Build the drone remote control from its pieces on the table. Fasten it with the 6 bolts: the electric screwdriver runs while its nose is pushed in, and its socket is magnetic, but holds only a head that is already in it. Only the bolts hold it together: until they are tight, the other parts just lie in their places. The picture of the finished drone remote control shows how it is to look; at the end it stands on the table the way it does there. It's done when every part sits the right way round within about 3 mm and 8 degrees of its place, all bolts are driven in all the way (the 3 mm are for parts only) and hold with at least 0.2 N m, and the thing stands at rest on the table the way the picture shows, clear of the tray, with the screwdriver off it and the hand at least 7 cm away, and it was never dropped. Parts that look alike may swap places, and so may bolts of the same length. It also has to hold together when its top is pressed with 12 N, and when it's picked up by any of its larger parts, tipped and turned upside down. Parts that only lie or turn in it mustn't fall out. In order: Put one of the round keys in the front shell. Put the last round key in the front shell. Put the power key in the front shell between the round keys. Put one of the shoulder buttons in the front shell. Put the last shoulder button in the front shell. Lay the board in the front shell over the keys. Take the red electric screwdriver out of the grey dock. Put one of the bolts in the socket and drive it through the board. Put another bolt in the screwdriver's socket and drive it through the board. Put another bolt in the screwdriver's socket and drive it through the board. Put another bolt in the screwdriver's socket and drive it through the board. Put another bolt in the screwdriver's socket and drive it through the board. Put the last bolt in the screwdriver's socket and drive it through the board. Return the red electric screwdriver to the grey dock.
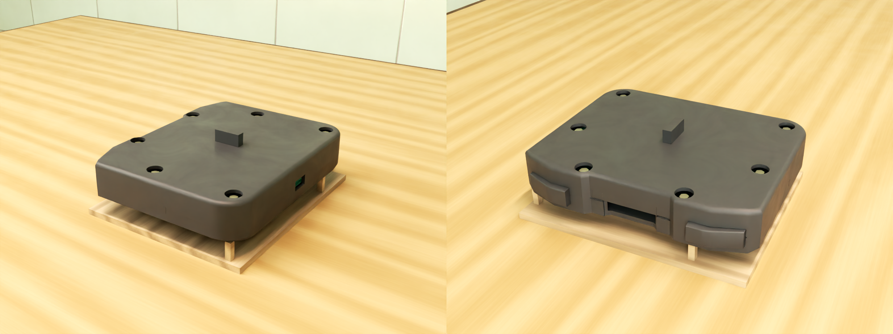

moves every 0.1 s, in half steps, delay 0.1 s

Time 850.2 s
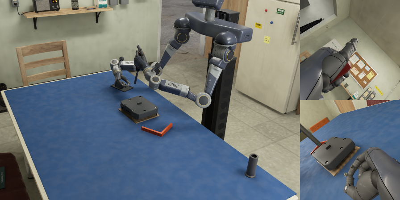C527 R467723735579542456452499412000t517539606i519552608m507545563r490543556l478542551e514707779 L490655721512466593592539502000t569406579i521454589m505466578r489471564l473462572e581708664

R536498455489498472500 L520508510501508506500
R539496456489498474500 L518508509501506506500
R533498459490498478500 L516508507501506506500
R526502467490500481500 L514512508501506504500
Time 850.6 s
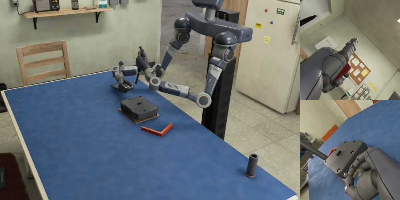C527 R475721725587521455453502412000t517539606i519552608m507545563r490543556l478542551e518709775 L494657723518465592591542498000t569406579i521454589m505466578r489471564l473462572e582709665

R518502478493500487500 L506524509e500508520
R512500488497500493500 L500534508500502502500
R505498495 L496532509
L495522505
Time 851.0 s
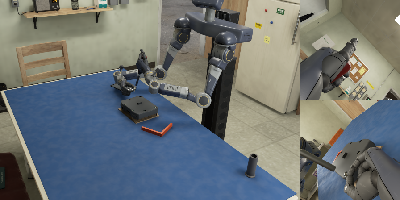C527 R479721720588509454454502411000t517539606i519552608m507545563r490543556l478542551e521711773 L495663725522464591590544496000t569406579i521454589m505466578r489471564l473462572e582711669

L498510502
hold
hold
hold
hold
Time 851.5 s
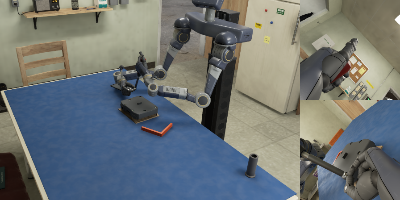C527 R479721719588509454454502411000t517539606i519552608m507545563r490543556l478542551e521711773 L494666725522464591590544496000t569406579i521454589m505466578r489471564l473462572e581711670

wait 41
L502498500500494500500
L500498498502486500500
L498496498504478499500
L498496500506472497500
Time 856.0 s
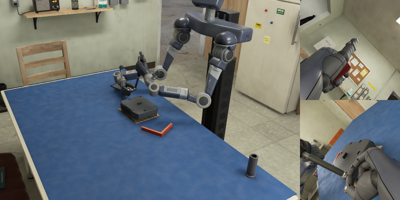C527 R479721719588509454454502411000t517539606i519552608m507545563r490543556l478542551e521711773 L493666725517463591590543501000t569406579i521454589m505466578r489471564l473462572e583712671

L496496503506470497500
L494494503506468497500
L494494501506468497500
L496496503506470497500
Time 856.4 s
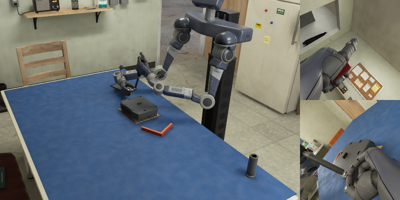C527 R479721719588509454454502411000t517539606i519552608m507545563r490543556l478542551e521711773 L491665725496458591588541523000t569406579i521454589m505466578r489471564l473462572e590716677

L498496502506474497500
L496496503506478499500r500498495
L498498502504486499500
L500498502500494500500e503502514
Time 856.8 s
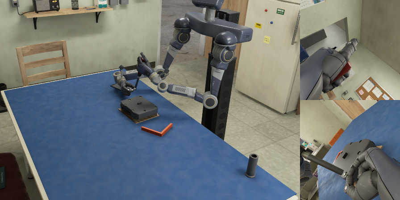C527 R479721719588509454454502411000t517539606i519552608m507545563r490543556l478542551e521711773 L489664725477455586583538542000t569406579i521454589m505466578r489471564l473462572e595718682

Lm500499493
L502500502l500500497
L500502500
L498502500500500500500
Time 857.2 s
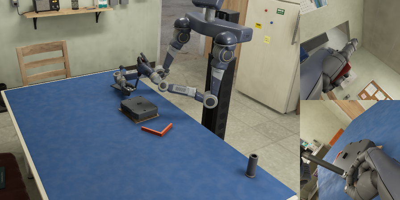C527 R479721719588509454454502411000t517539606i519552608m507545563r490543556l478542551e521711773 L488665726475454585582537544000t569406579i521454589m505466578r489471564l473462572e596718684

hold
L503496504
hold
L506496501
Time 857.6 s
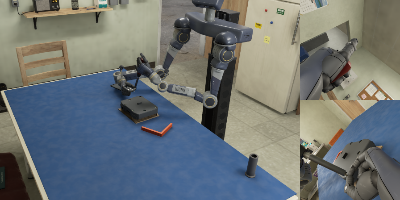C527 R479721719588509454454502411000t517539606i519552608m507545563r490543556l478542551e521711773 L487665726474454585582537544000t569406579i521454589m505466578r489471564l473462572e596718684

L506498499
L504500497
L502498498
L500496500
